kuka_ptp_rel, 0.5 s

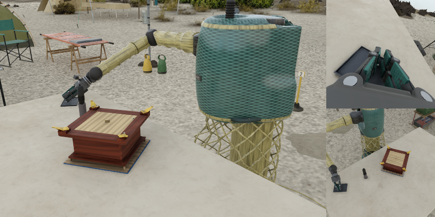R joints 88 76 70 98 -144 -19 59, 845 -553 35, 83 9 -55, 10 -99 -1, 12. Torso joints 577. Base. Camera 788 1321 661, -27 -89 -37, -96 30 -1

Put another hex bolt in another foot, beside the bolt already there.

PTP_REL {A1 -0.41, A2 -0.19, A3 0.20, A4 -0.27, A5 -0.58, A6 0.16, A7 0.49}
GRIP(0.1)
